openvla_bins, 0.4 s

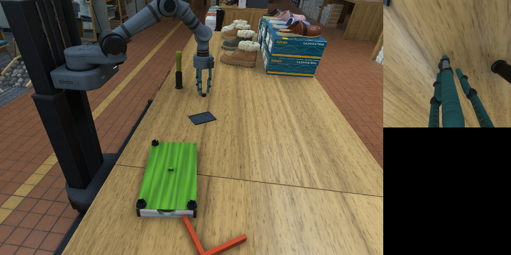R 60 -207 1325, 1 85 52, -99 9 -13, 50. Base. Camera 610, 2 -82 -57

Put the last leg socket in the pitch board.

128 132 131 128 128 128 99 128 128 128
